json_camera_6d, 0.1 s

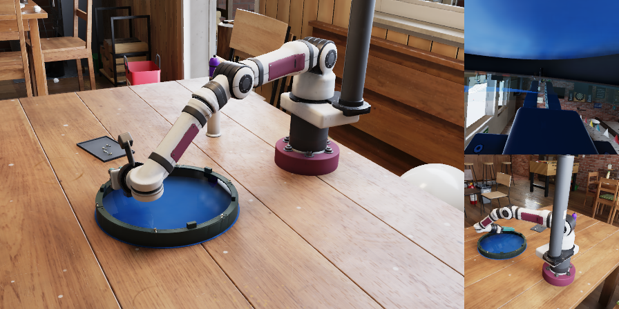R -265 39 1202, -43 -6 90, -90 16 -41, 11. Camera 585, 3 -91 -41
{"arm": {"position": [-0.265, 0.039, 1.202], "rotation": [0.115, 0.986, 0.122, -0.897, 0.155, -0.413], "gripper": 0.011}}

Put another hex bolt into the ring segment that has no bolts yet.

{"arm": {"position": [-0.266, 0.028, 1.204], "rotation": [0.123, 0.989, 0.087, -0.909, 0.147, -0.391], "gripper": 0.011}}
